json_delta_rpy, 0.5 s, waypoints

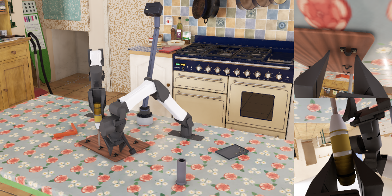R 445 -11 968, 71 54 -45, -60 80 0, 36. L 450 91 784, -25 -46 -85, 90 -45 -2, 56. Camera 1764 1012 1600, -83 -47 -32, -49 87 -1

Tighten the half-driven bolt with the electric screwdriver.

{"right": {"position": {"x": 0.0, "y": 0.0, "z": -8.0}, "grip": 0.35}, "left": {"rotation": {"roll": 0.1, "pitch": -0.7, "yaw": 0.1}, "grip": 0.73}}
